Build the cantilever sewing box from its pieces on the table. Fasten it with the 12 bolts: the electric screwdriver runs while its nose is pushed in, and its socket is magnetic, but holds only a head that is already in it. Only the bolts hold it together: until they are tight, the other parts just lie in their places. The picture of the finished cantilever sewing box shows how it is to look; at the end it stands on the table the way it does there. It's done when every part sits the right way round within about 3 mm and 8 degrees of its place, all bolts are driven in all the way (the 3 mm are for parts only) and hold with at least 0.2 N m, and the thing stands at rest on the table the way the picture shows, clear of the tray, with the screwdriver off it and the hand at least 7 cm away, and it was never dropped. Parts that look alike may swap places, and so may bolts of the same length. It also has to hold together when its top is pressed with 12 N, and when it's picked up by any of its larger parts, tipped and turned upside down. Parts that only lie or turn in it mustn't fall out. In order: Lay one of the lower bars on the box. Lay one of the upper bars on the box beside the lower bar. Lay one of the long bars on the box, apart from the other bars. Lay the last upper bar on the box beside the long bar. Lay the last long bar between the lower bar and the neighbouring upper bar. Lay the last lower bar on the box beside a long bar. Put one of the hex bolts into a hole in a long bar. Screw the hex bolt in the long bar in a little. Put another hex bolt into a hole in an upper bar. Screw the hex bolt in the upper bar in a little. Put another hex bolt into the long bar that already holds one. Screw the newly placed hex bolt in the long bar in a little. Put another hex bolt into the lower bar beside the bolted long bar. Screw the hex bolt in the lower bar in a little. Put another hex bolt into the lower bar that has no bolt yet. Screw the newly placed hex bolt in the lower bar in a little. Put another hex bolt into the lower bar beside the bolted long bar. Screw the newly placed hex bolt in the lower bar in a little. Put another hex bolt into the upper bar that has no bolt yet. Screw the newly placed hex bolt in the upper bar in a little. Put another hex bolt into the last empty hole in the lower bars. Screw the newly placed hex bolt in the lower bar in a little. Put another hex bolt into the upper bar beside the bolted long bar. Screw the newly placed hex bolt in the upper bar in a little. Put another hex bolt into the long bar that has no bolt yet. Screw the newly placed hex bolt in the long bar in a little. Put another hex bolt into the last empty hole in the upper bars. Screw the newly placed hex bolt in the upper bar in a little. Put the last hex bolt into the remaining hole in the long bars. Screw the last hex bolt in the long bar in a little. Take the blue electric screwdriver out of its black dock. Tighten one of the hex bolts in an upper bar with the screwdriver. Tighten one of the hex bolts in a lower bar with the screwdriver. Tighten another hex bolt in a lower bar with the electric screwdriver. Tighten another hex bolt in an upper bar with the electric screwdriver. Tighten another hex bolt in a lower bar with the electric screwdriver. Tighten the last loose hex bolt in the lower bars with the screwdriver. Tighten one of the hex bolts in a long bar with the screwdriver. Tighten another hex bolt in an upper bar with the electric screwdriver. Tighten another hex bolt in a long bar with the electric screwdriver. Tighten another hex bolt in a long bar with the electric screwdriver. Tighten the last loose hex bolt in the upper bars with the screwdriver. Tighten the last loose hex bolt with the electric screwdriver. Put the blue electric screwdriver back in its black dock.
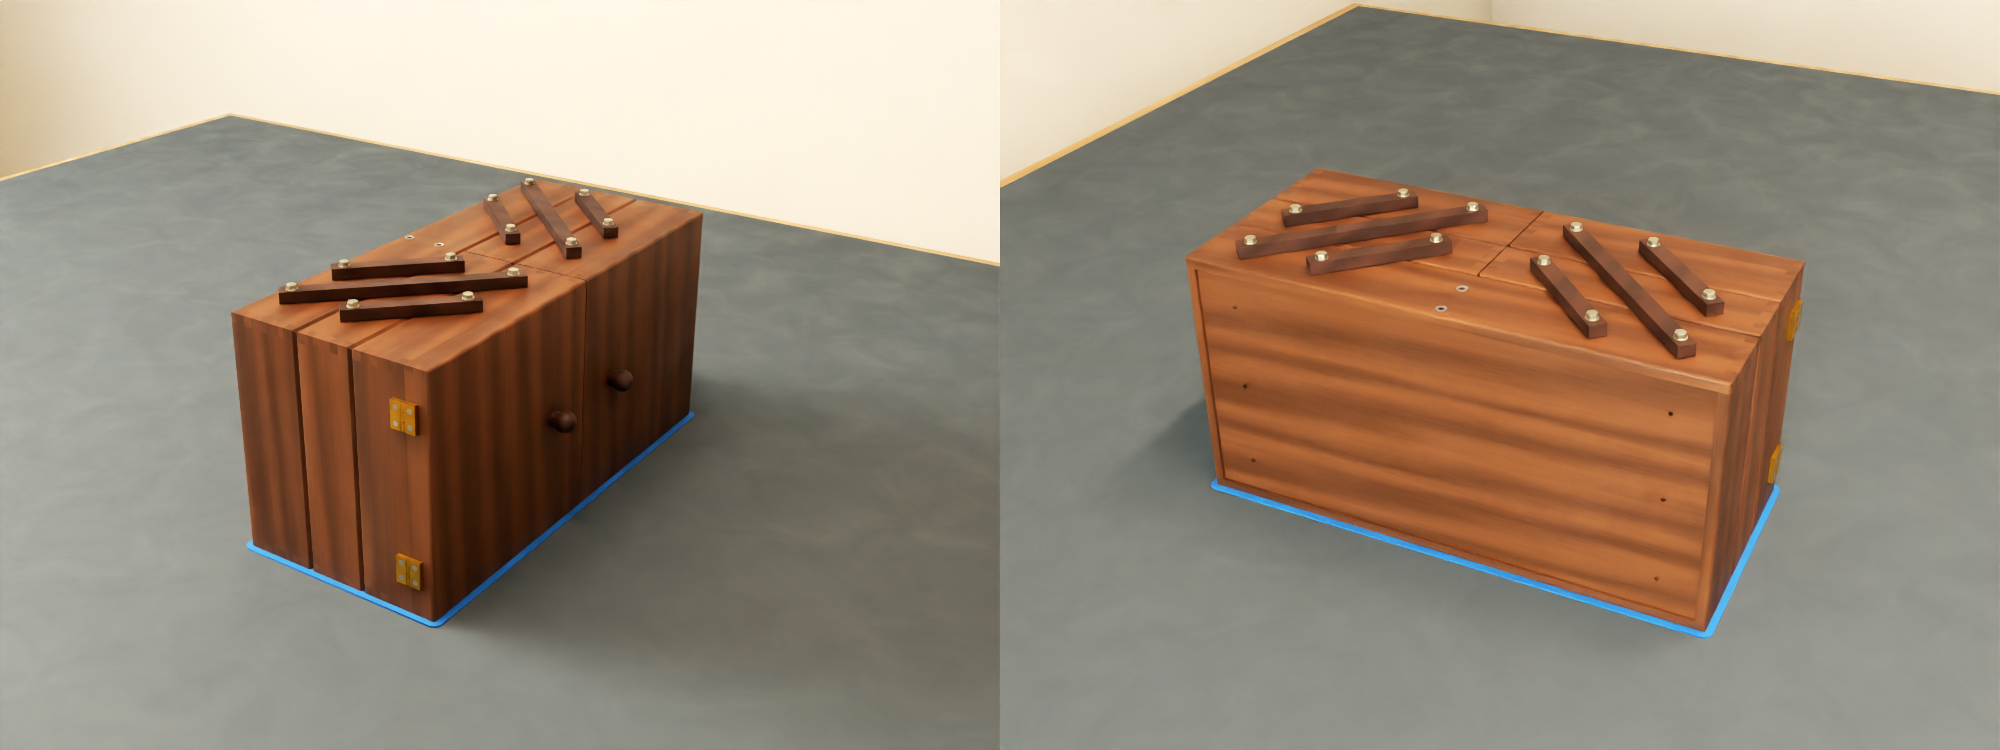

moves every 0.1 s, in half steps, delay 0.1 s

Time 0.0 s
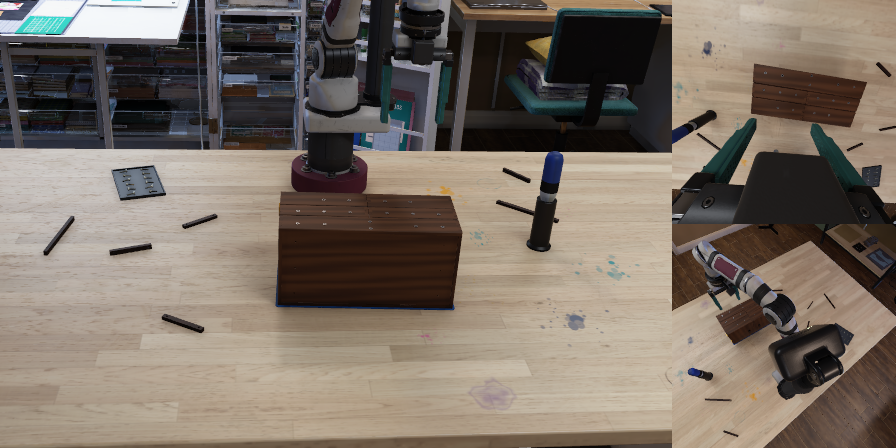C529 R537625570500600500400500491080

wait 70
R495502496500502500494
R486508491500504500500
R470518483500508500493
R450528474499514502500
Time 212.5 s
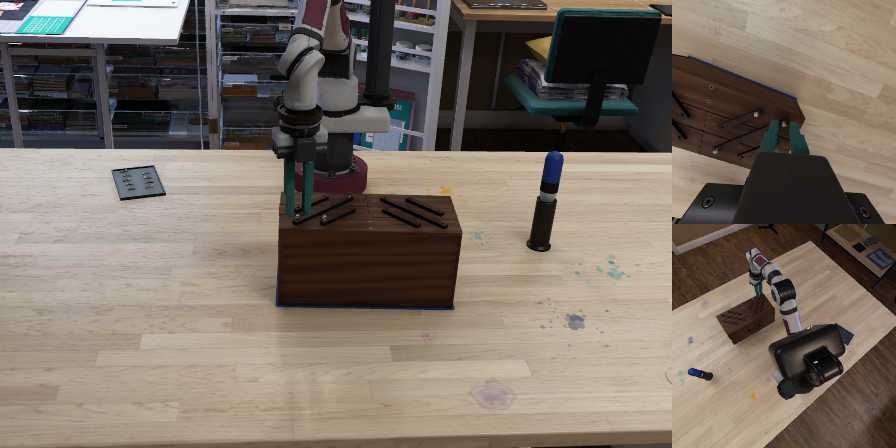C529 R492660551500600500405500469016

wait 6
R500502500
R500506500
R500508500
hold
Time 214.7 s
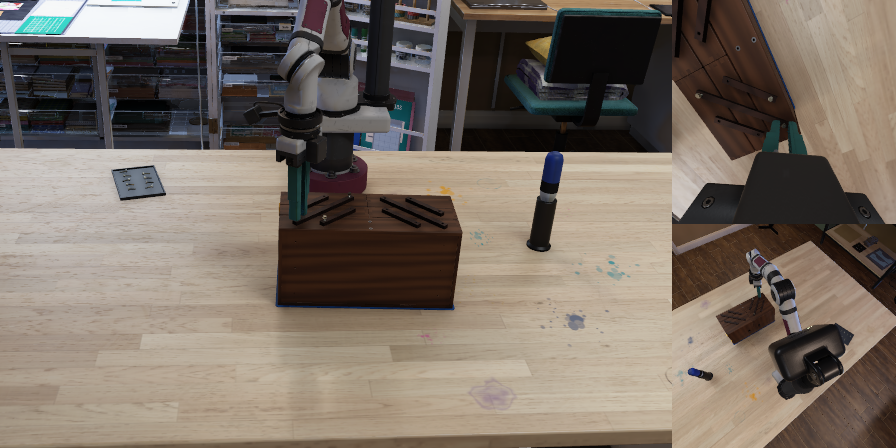C529 R491661551501600500469500405011

R500500500499488502488
hold
hold
hold
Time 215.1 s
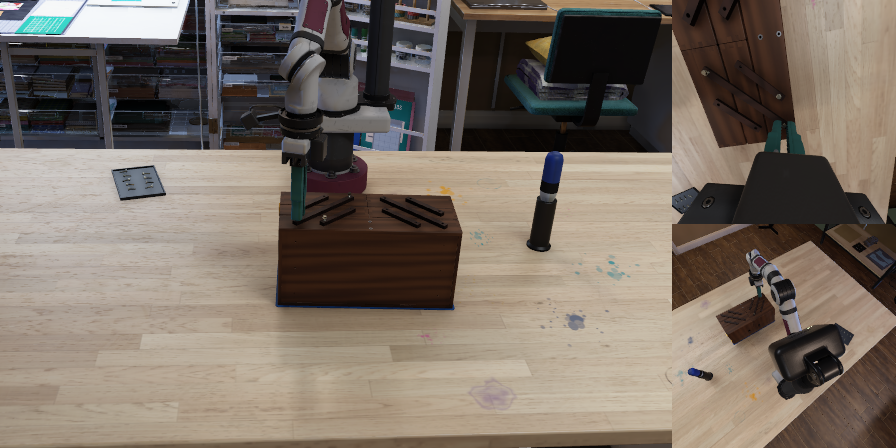C529 R491661551500600500479500402005

R500500500500482500507
R500500500500446500500
R500500500500418500500
R500500500500408500500
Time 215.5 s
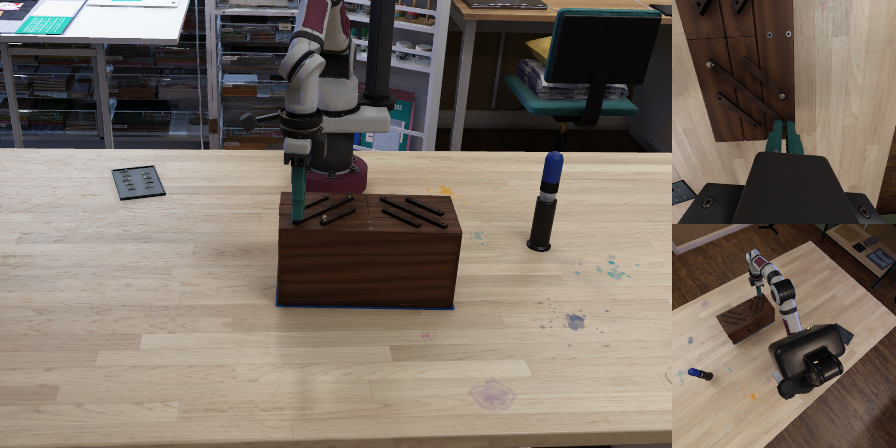C529 R491661551500600500505500400012

R500500500500406500500
R500500500498404499500
R500500500498422499500
R500498500500460500500
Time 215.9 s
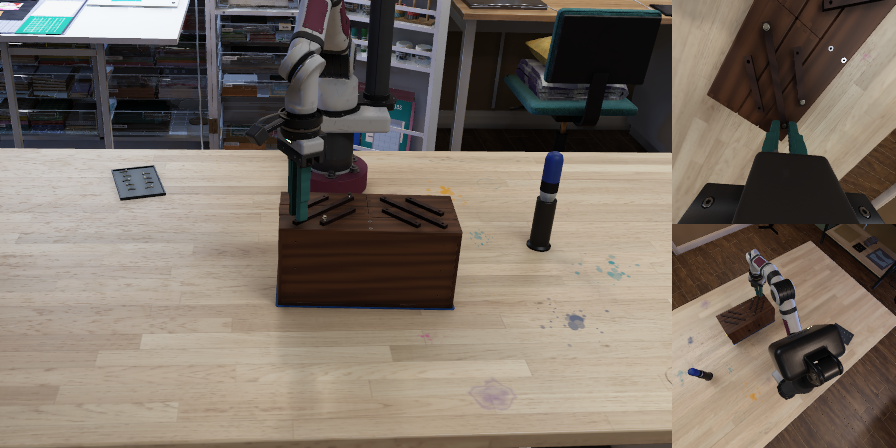C529 R491662551500600500567500426012

R500498500500488500488
hold
hold
hold
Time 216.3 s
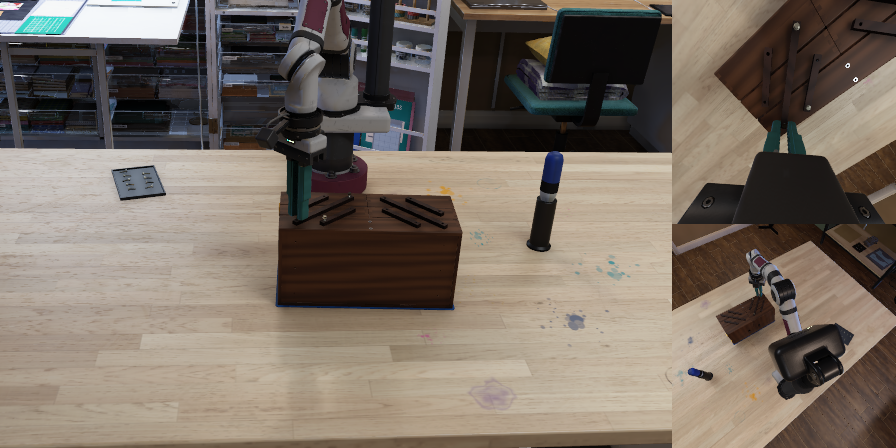C529 R491661551500600500574500433005

R500502500
R500504500
R500504500500522500500
R500506500500566500500
R500506500502598501500
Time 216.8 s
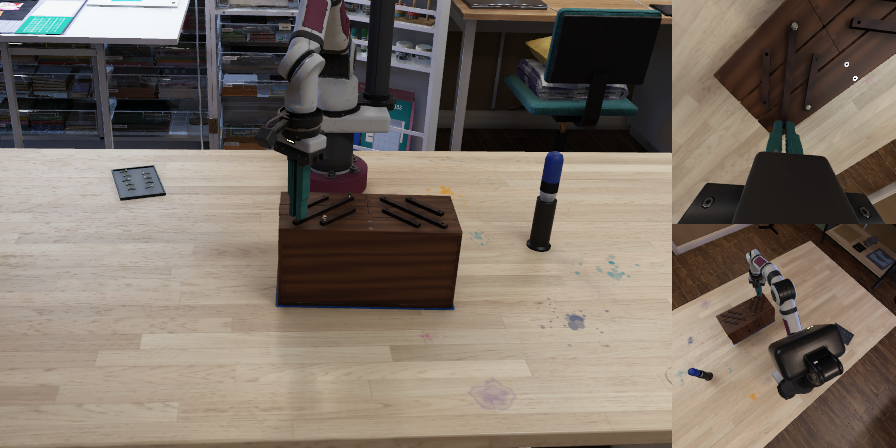C529 R491661551500600500565500424004

R500504500502612501500
R500504500500614500500
R500504500500614500500
R500504500503616499500
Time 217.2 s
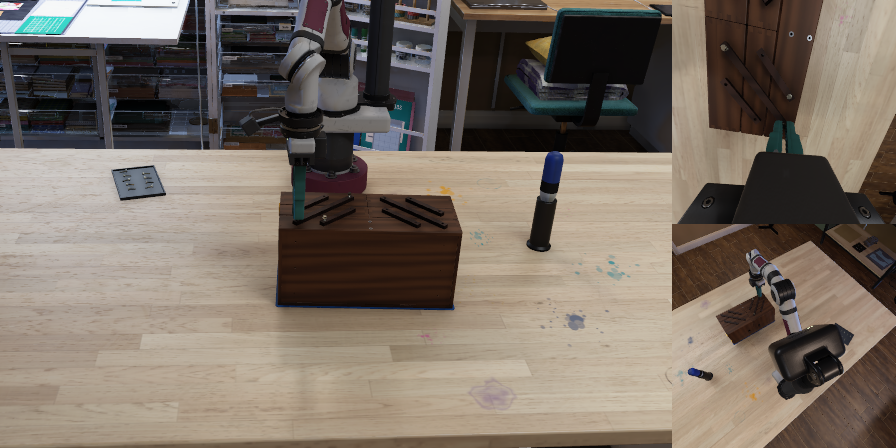C529 R491661551500600499491499400004

R500504500503614499500
R499504502500614500500
R499504502500614500500
R499504502503616499500
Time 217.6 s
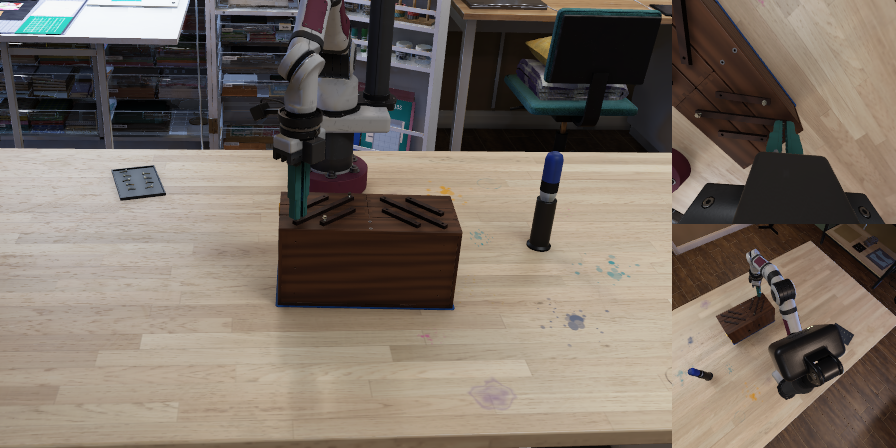C529 R491661551500600499420499440004

R502504501503616499500
R502504501503616499500
R500504500501614498500
R500504500501614498500
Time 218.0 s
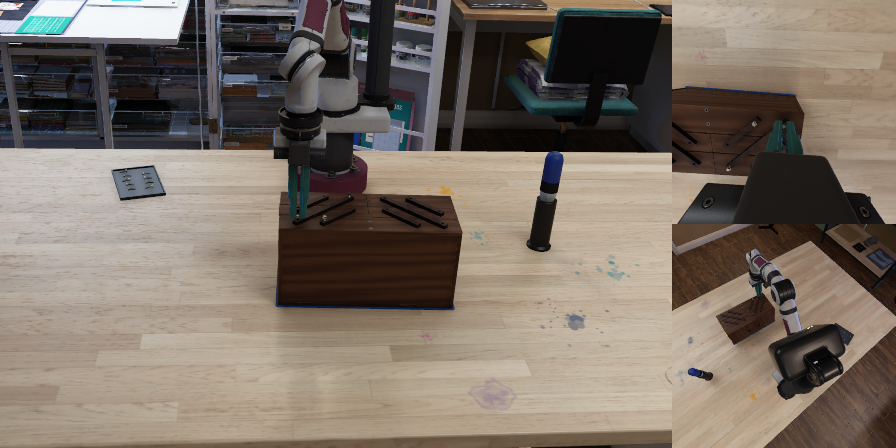C529 R492661551500600500402500519004

R500504500502614501500
R502504501502614501500
R502504501500616500500
R502504501501616498500
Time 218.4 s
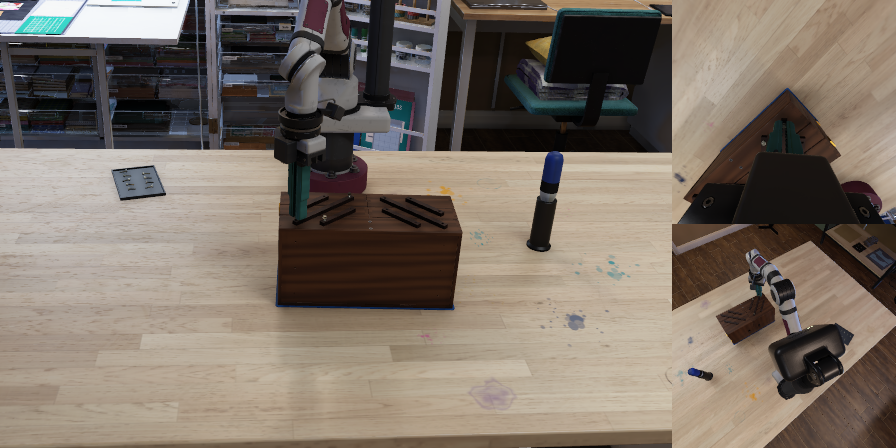C529 R492661551499600500448500585004

R502504501501614498500
R502504501500614500500
R502504501500614500500
R502504501501614498500
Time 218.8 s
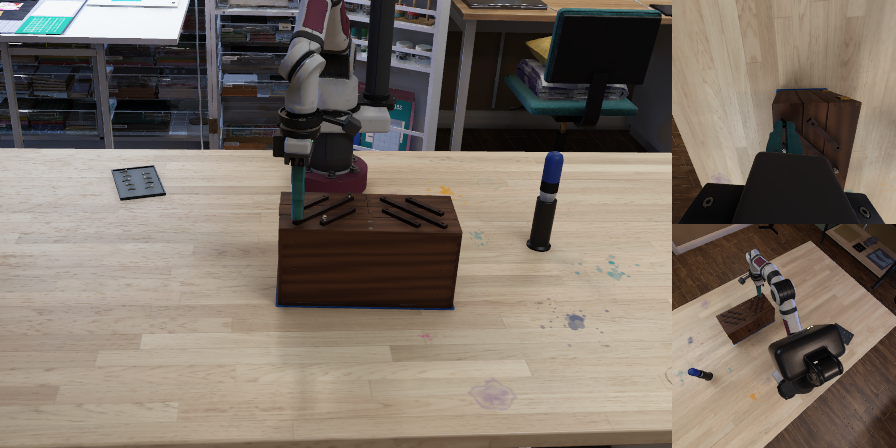C529 R492661551499600500529500596004

R502504501501616498500
R500504500500616500500
R500504500500614500500
R500504500500614500500
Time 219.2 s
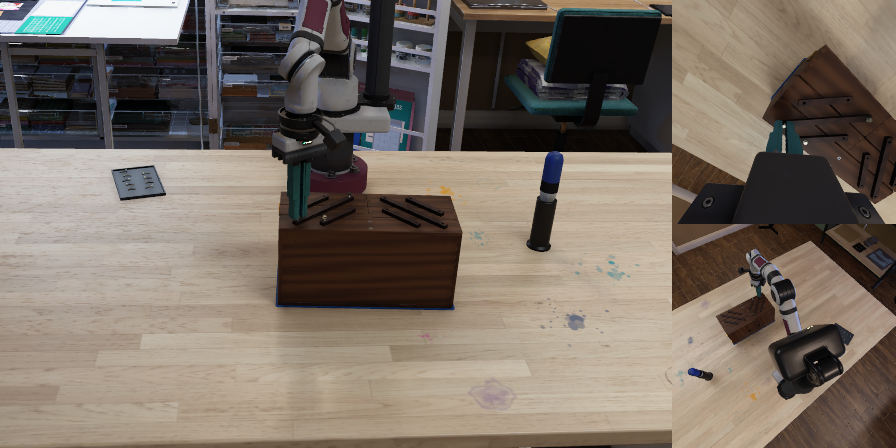C529 R491661551500600500586500552004

R500504500500614500500
R500504500500594500500
R500504500500550500500
R500504500500516500500
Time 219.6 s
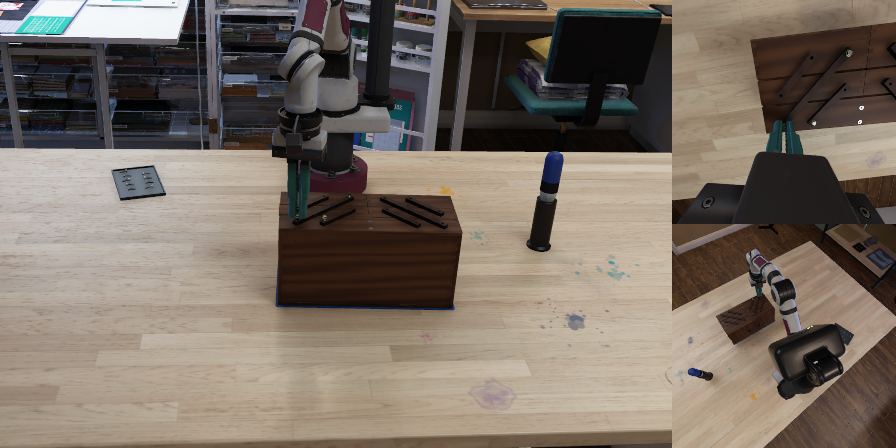C529 R491661551500600500596500473004

hold
hold
hold
R501502498
R501498498
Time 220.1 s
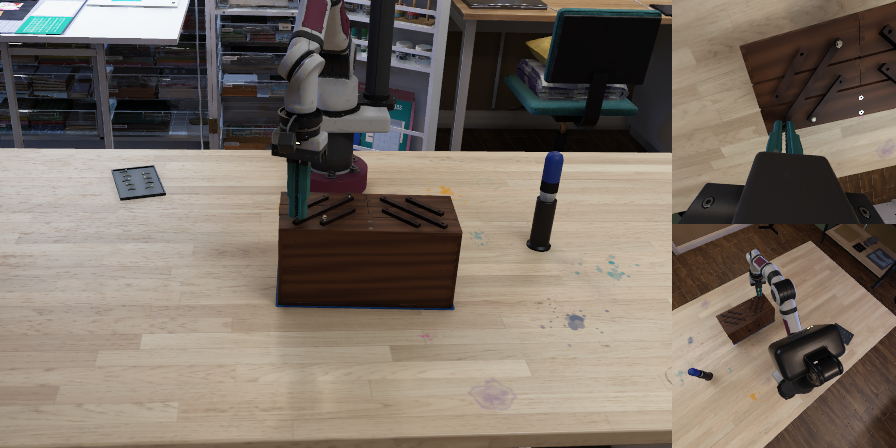C529 R491661551500600500596500470004

R501496498
hold
hold
hold
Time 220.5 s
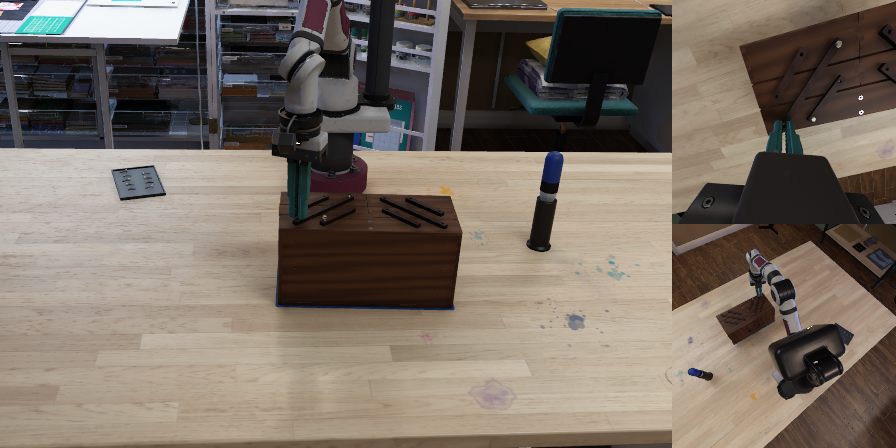C529 R491661551500600500596500470004

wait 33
R500496500500500500514
R500496500500500500509
hold
hold
hold
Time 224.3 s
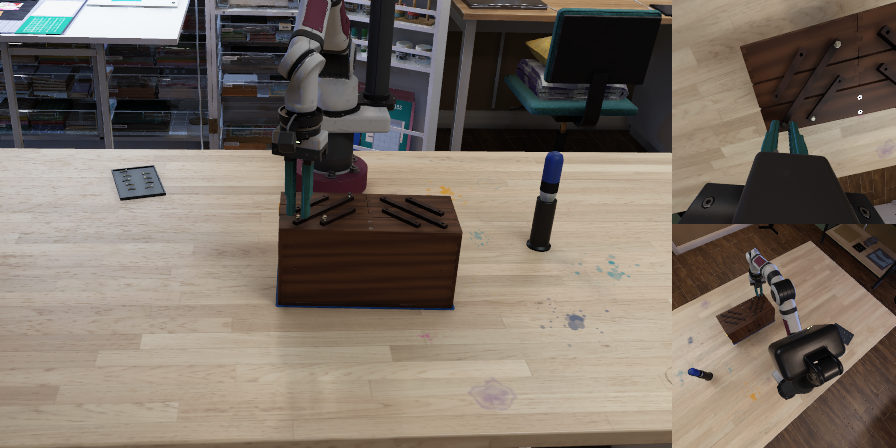C529 R491661551500600500596500470013

R498496499
R496488501500498500500
R482478502500494500500
R467470503499488502500
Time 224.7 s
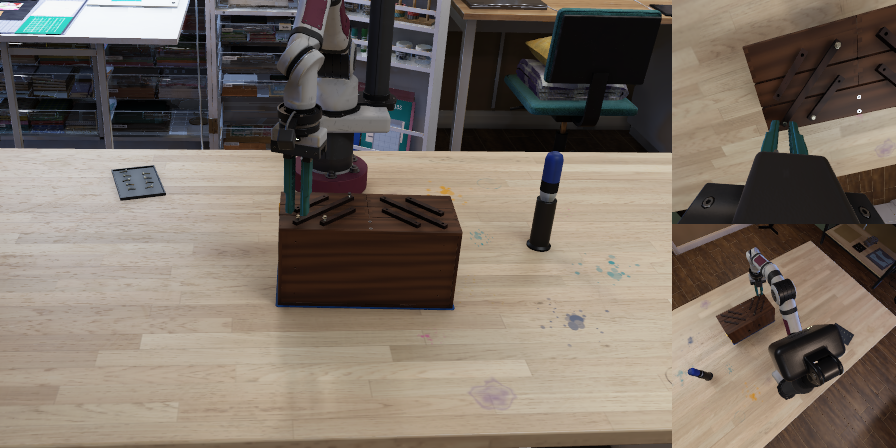C529 R489658551500600500596500472013

R442472509499478502500
R421480514501470503503
R405492521501464503500
R399504528502462505500
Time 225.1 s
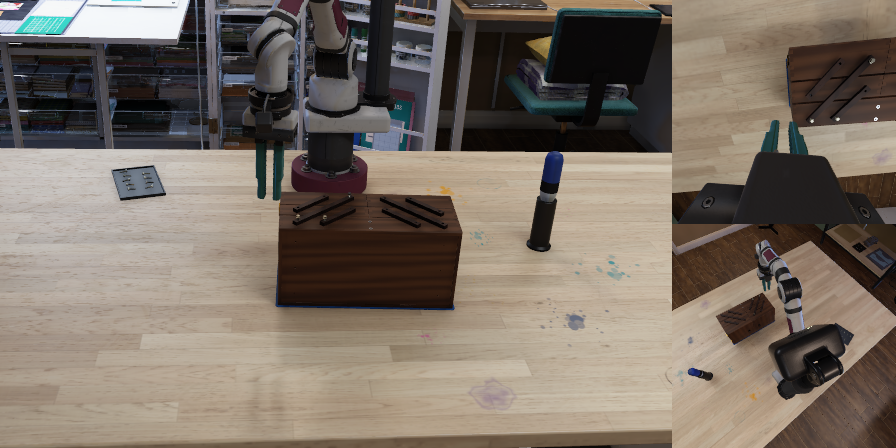C529 R474654554499600500600501492016

R397514533502460505496
R395520539502460505495
R397524546503460503500
R401526552505460504500
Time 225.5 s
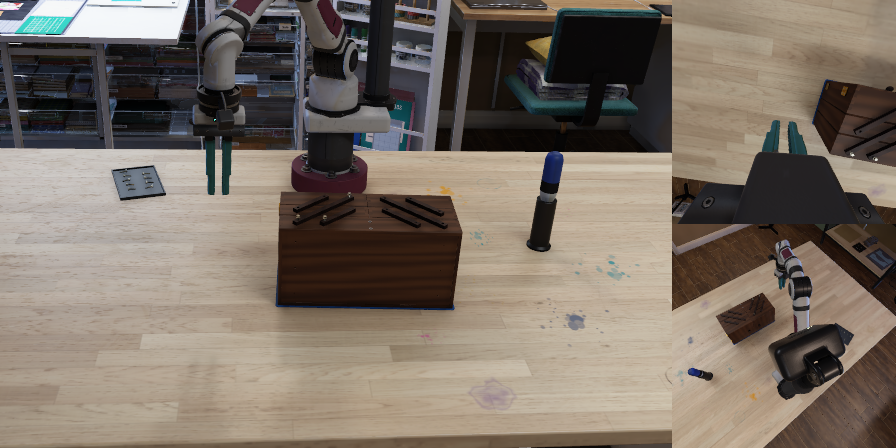C529 R455657560497600501598503518011

R404528555505460504500
R407528558505460504500
R409528563505460504500
R412528568506460502500
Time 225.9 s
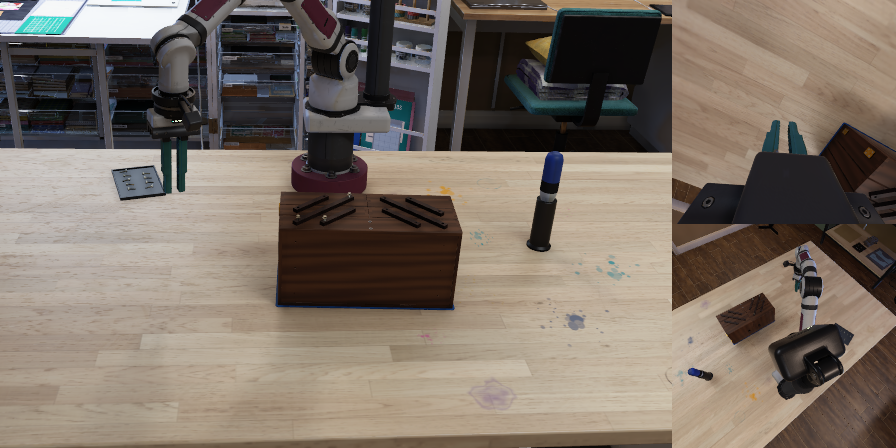C529 R435663572495600503589503546011

R419528573506460502500
R421528578506460502503
R425530584506460502500
R430530588506460500496
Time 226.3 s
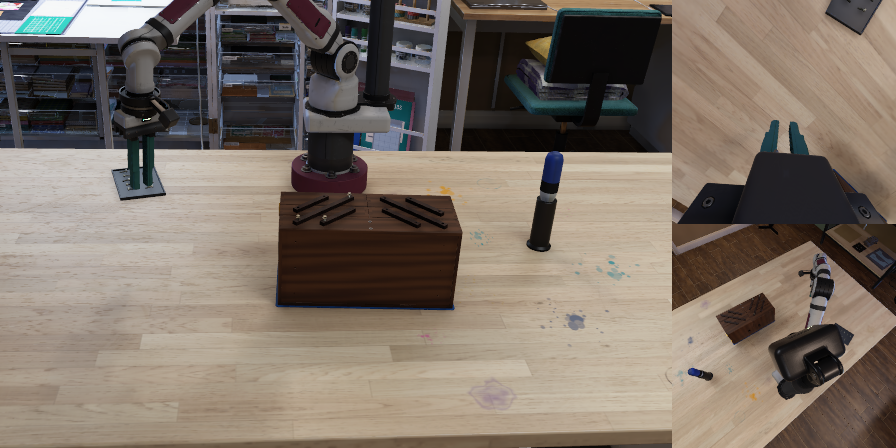C529 R415669590494600504569501573014

R439530589506460500500
R441532589506460500500
R445532593506460500500
R449532596509460499500
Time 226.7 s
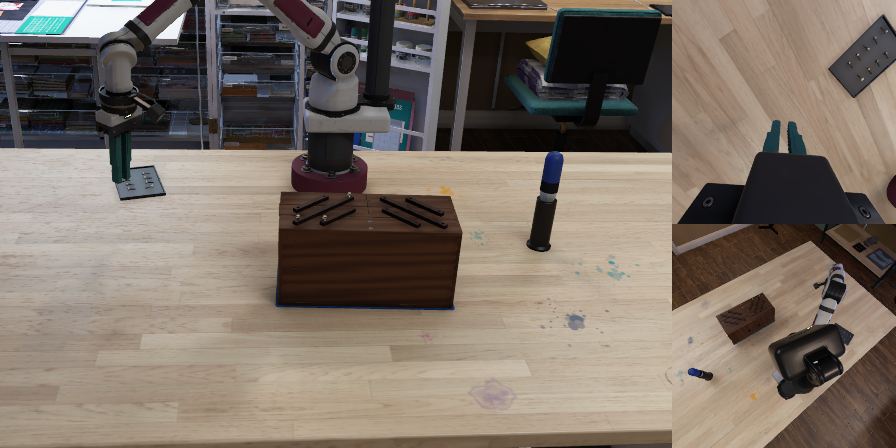C529 R403676609493600506544498590010

R454532598509460499500
R456530599507460498500
R459530602508458496500
R465528604508458496500
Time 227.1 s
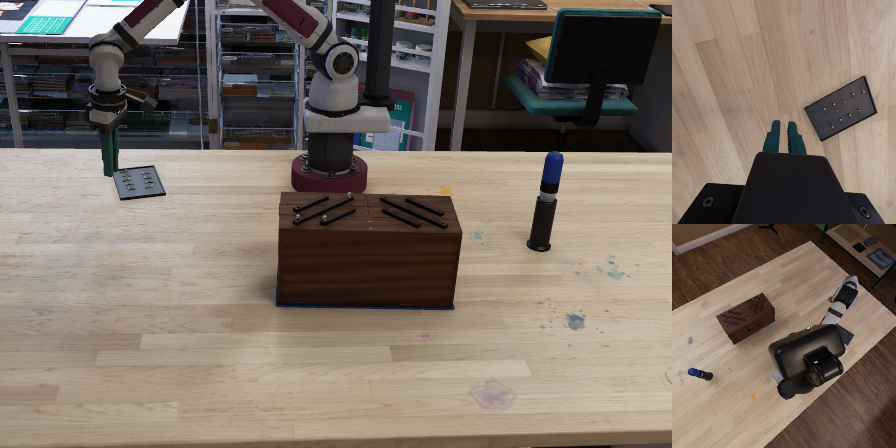C529 R394682628493599508520493598010

R471528604508458496500
R477530605508458496500
R482530604508460496500
R488528606506460496500
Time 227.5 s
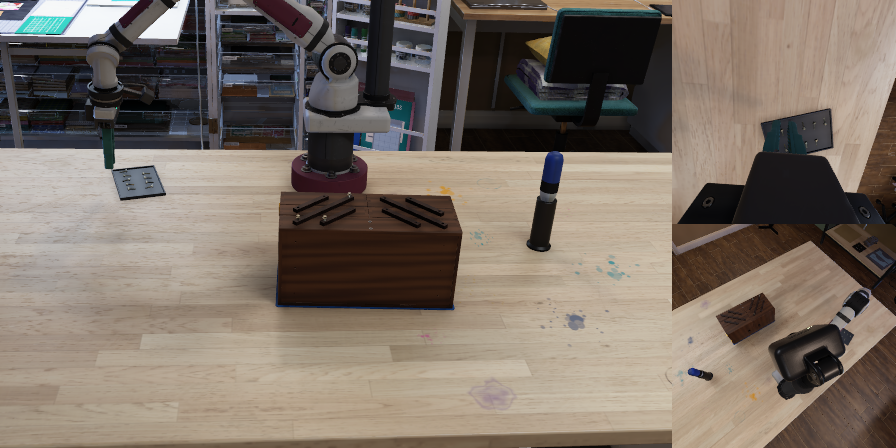C529 R388688653494599511485489598010

R494526593506466496500
R498524576506472496500
R501520551505480498500
R503514529503490499500
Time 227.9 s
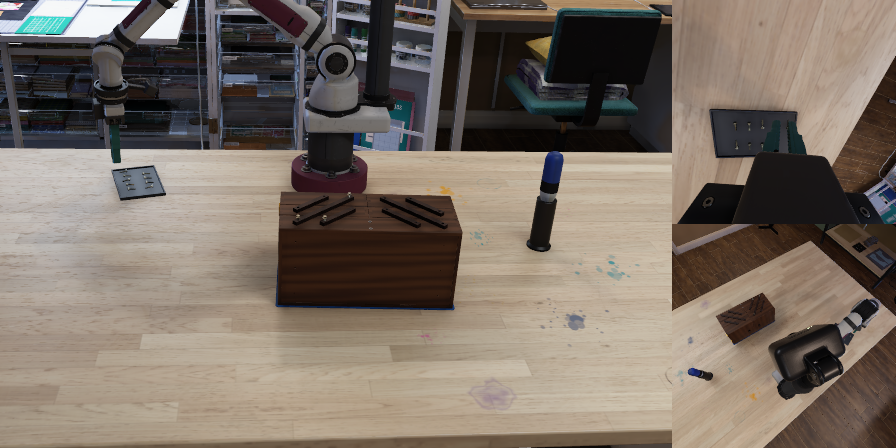C529 R387693668495599512465487593010

R502508511503496499500
hold
hold
hold
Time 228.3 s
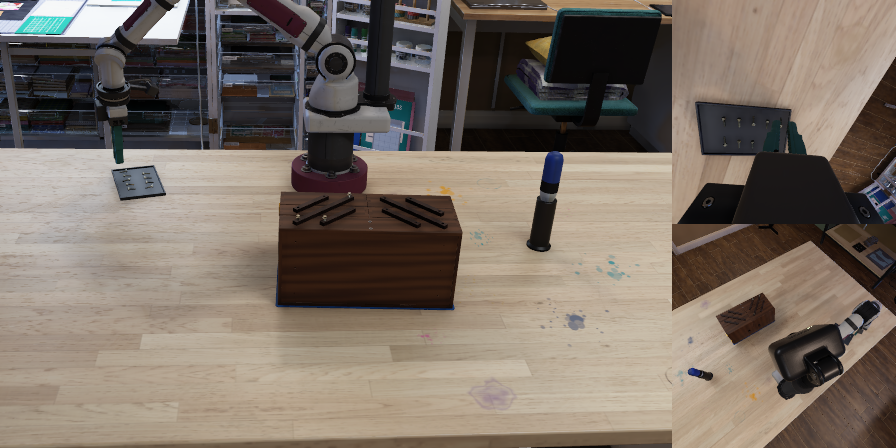C529 R388694671495599513462486592010

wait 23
R502502501
R506508502
R514514503
R521520506500502500500
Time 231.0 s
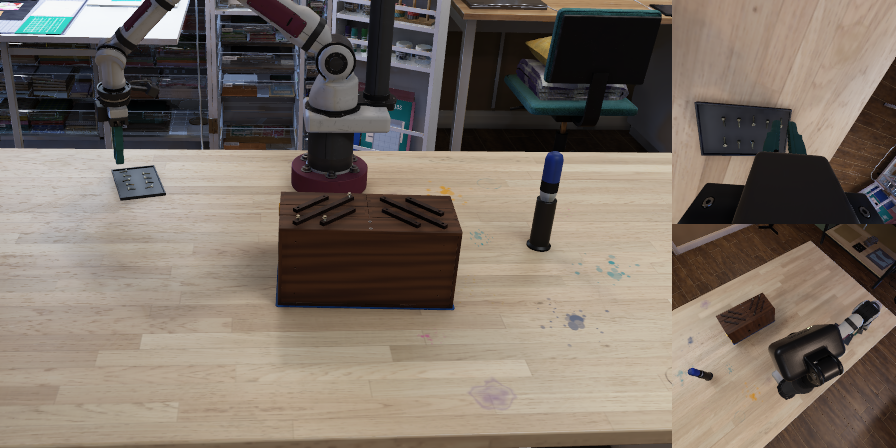C529 R389696671495599513462486592010

R521522507
R513522505
R508518503
R504514501
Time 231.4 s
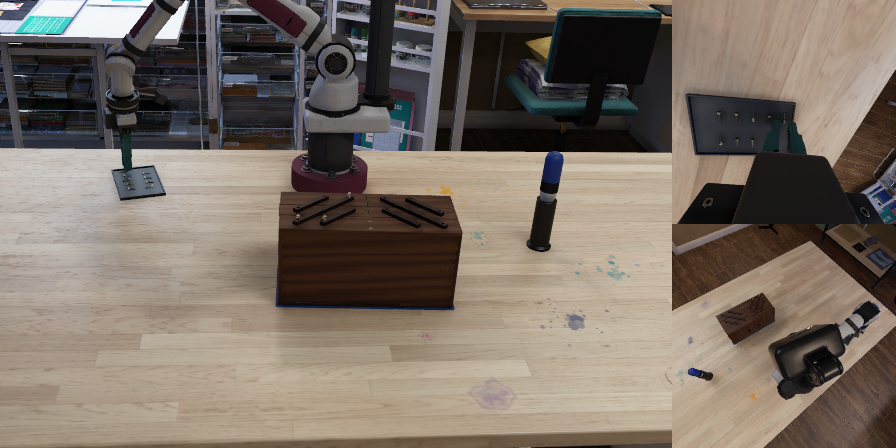C529 R392700672495599513463486592010

R500512500
hold
R500502500
R500502500500500500490
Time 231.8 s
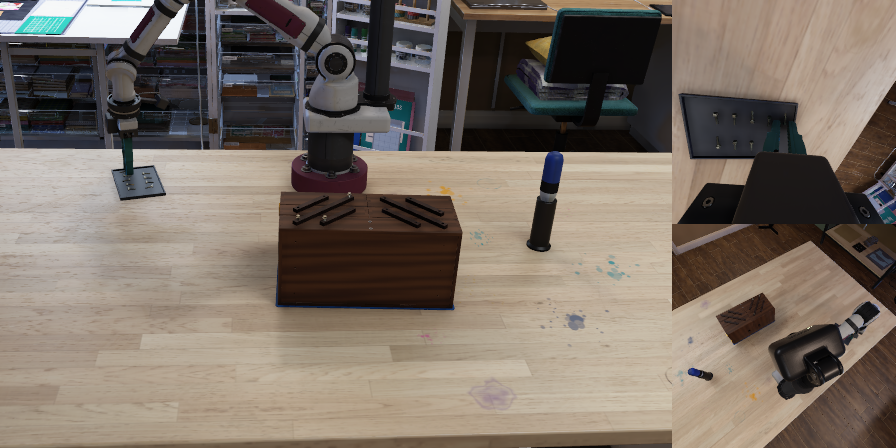C529 R392702672495599513463486592010

hold
hold
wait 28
R502500501
R502494501
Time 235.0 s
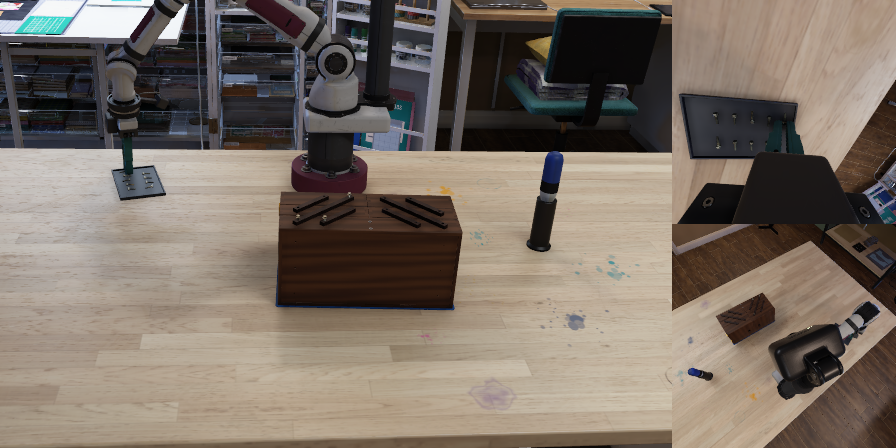C529 R392702672495599513463486592006

R498486499
R499480497
R505474491499502497500
R516468478496506494500
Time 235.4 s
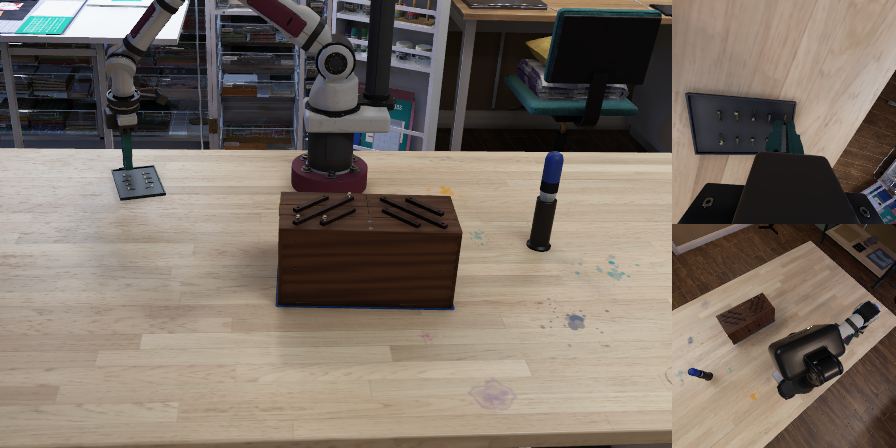C529 R393698671496599513464487592006

R528464457493510489500
R541462440491514484500
R550462425488516481500
R557462416487518476500
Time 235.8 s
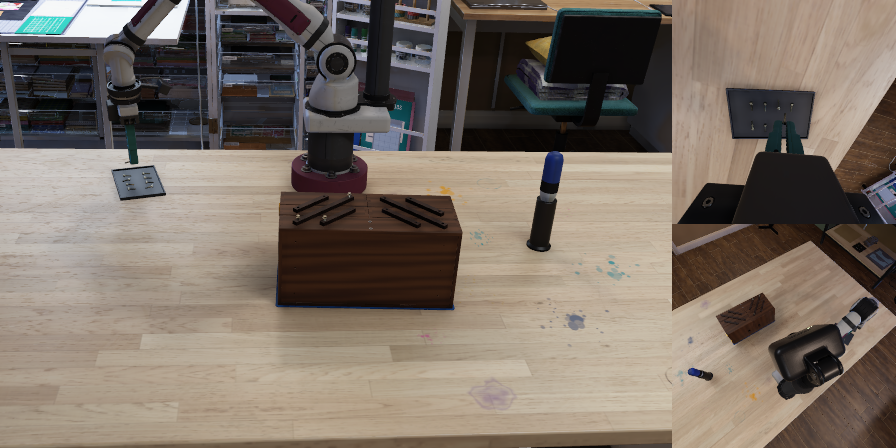C529 R401690660506600507471495596006

R563460414486518474500
R565460413486518474500
R567462414486518474500
R568462412489518473500
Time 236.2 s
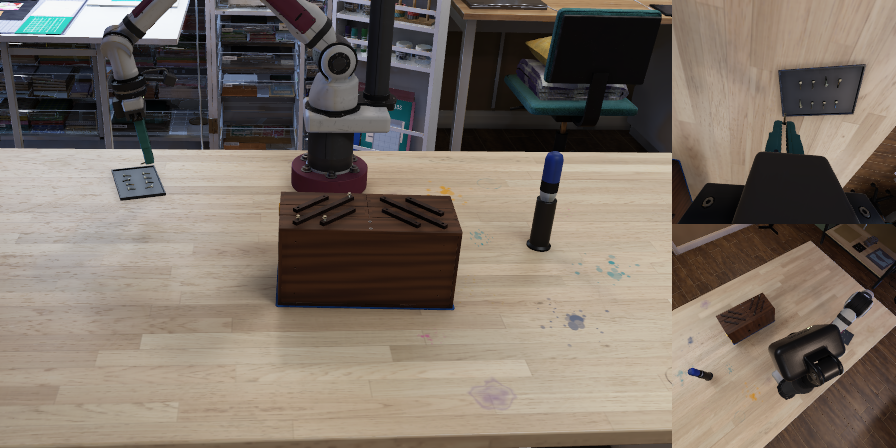C529 R414681642523597497485507599006

R571462413489516471500
R573460414489516471500
R573458414487516470500
R575458414490516469500
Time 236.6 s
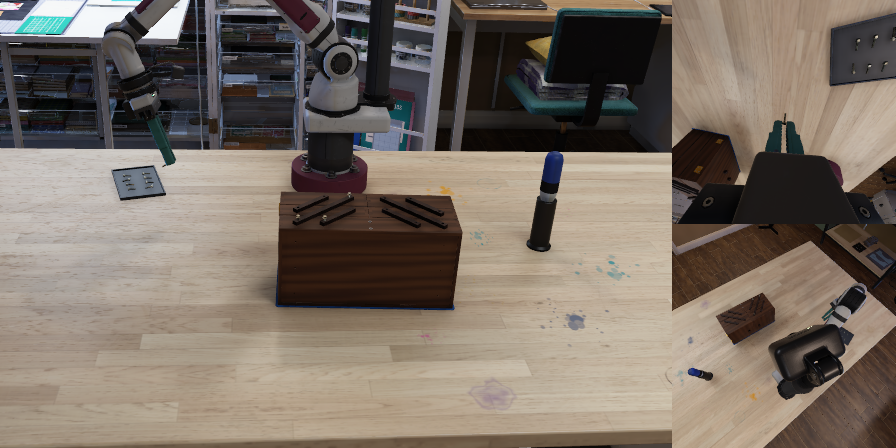C529 R429673624540591487498515599006

R577460415490516469500
R576462417491516467500
R578462418491514467500
R578464419493514466500
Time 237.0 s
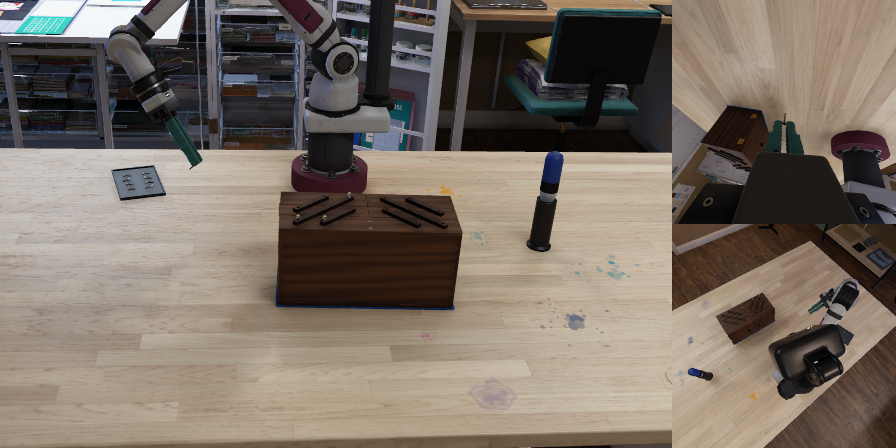C529 R444666608555581479511518598006

R578464419494514464500
R577462421494514464500
R579460422494514462500
R579462422493514459500
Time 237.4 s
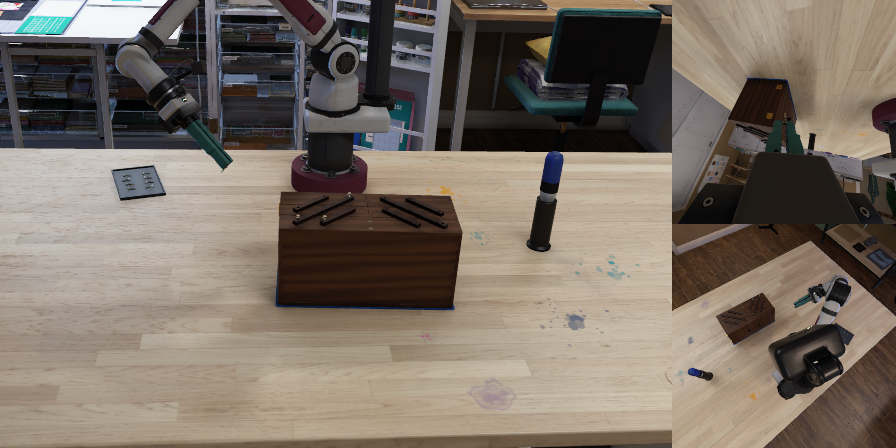C529 R462657589572562469526516595006

R580466420494514457500
R580470420497514456500
R579476422497514454500
R575486427499512455500
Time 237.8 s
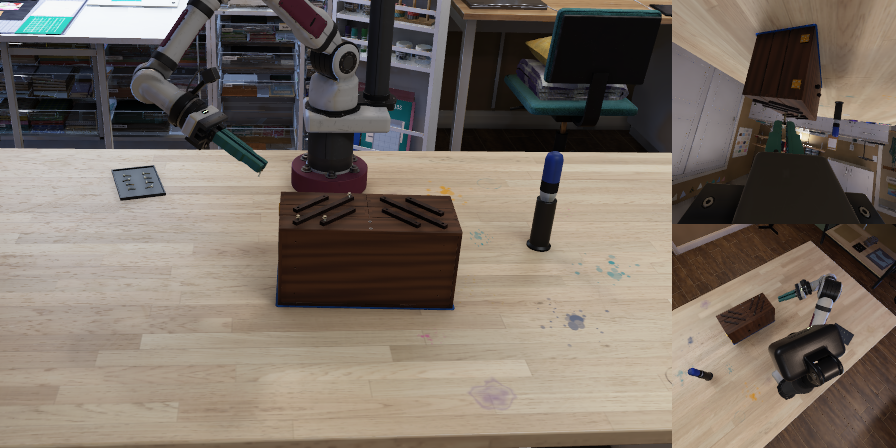C529 R479651573584537461539508592006

R563502437500512460500
R549518452499510468500
R532530469499508478500
R519530483500504487500
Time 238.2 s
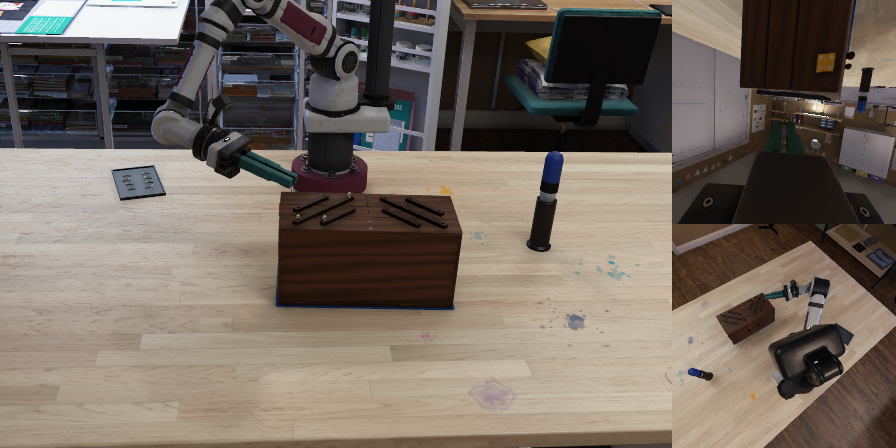C529 R490653562588516456545498589006

R506522494
R501512498
hold
R500502500
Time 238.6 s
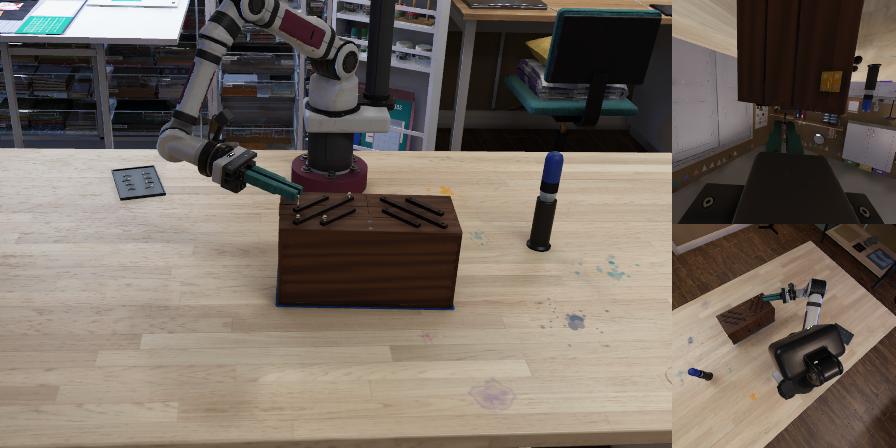C529 R491656562588515455545497589006

hold
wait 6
R501504498
R503506499
hold
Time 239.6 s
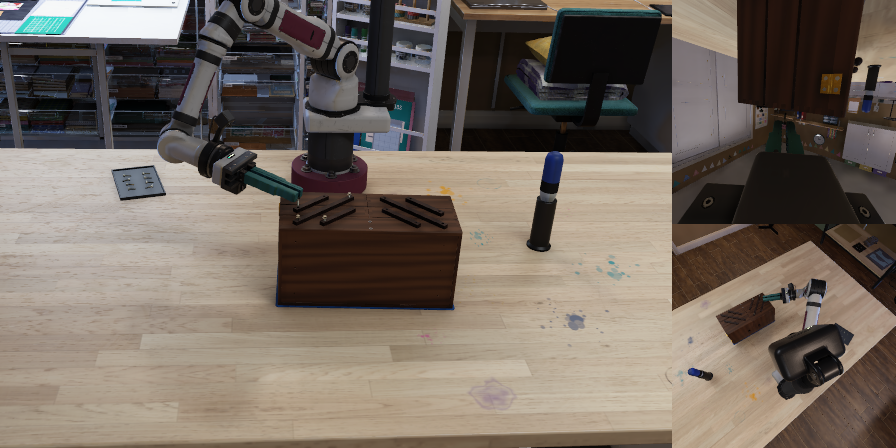C529 R491657561588515455545497589006

R500504500
R500506500
R500506500
hold
